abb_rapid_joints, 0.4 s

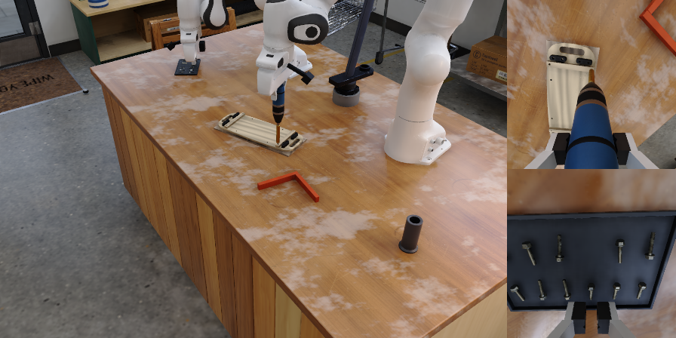R joints -65 18 15 158 -37 8 -159, 329 -599 29, -1 1 -100, -58 -81 0, 10. L joints 42 -11 -8 151 -2 40 -23, 403 120 214, 0 1 -100, 87 50 1, 37. Camera 1173 1180 917, -43 -67 -60, -84 55 -2
T_ROB_R: MoveAbsJ [-65.0,17.5,14.6,157.8,-37.3,7.6,-158.6], vmax, fine, tool0;
T_ROB_R: g_MoveTo 9.7;
T_ROB_L: MoveAbsJ [42.5,-11.4,-7.7,150.9,-2.3,40.3,-23.0], vmax, fine, tool0;
T_ROB_L: g_MoveTo 36.9;

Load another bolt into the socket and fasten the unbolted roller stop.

T_ROB_R: MoveAbsJ [-61.3,19.9,10.4,156.9,-40.3,5.8,-155.4], vmax, fine, tool0;
T_ROB_R: g_MoveTo 9.8;
T_ROB_L: MoveAbsJ [42.4,-11.0,-7.6,151.1,-2.4,39.7,-22.9], vmax, fine, tool0;
T_ROB_L: g_MoveTo 0.0;
